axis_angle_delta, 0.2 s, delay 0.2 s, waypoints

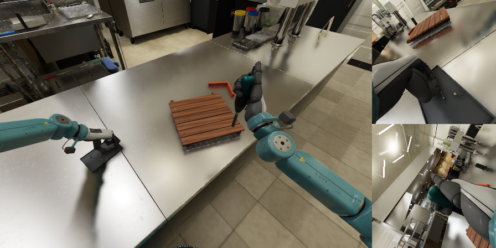R 549 -125 348, 46 79 40, 87 -50 -3, 0, tips 66 97 78, 20 29 82, 5 25 66. L 532 326 -3, -13 -11 -99, -64 77 0, 0, tips 18 -40 105, 20 -53 106, 7 -44 68. Base. Head 0 48. Camera 150 -1 591, 67 0 -74, 0 -100 0

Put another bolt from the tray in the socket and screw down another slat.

right position: 0.0 0.1 0.0; rotation: -0.86 0.52 0.03 0.3; thumb: -0.1 -0.1 0.2; index: 0.1 0.0 -1.2; middle: 0.0 0.4 -0.5
left position: -0.1 0.0 -0.3; rotation: 0.74 0.53 -0.41 0.4; thumb: 0.0 -0.2 0.0; index: 0.0 0.2 0.0; middle: 0.0 0.0 -0.1
base: 0.0 0.0 0.0
